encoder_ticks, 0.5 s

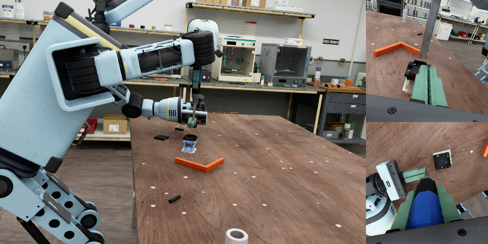R joints 135 5 -84 75 -78 100 -78, 517 26 261, 0 0 -100, -50 -87 0, 33. L joints 77 16 -38 62 -60 97 -86, 513 41 92, -49 -86 -13, -87 50 0, 2. Torso joints 352. Base. Camera 6 -1199 422, 35 91 -23, 94 -34 7
3588,2104,1087,2904,1165,3187,1165,33,2927,2230,1612,2752,1367,3150,1071,2,352,0,0,2048

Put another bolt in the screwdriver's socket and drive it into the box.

3588,2103,1087,2906,1165,3186,1168,1,2928,2228,1611,2749,1365,3149,1070,0,352,0,0,2048
